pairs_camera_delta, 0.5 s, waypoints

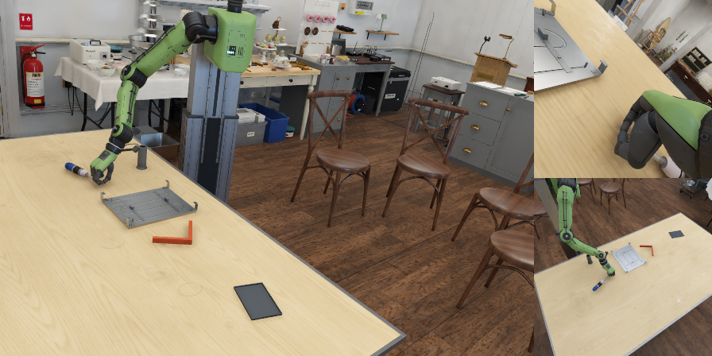R -666 25 1910, -22 87 43, -50 28 -82, 0, tips 19 38 107, 19 51 108, 7 45 64, -10 42 57. Base. Camera 1657, 15 -90 -40

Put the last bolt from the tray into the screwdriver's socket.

position x=-4 y=-2 z=-6 rotation rx=-6.2 ry=+2.5 rz=-7.8 thumb thumb_x=-1 thumb_y=+3 thumb_z=-1 index index_x=+1 index_y=-5 index_z=-3 middle middle_x=+0 middle_y=+0 middle_z=+0 ring ring_x=+0 ring_y=+0 ring_z=+0 | base forward=+0 left=+0 turn_left=+0.0
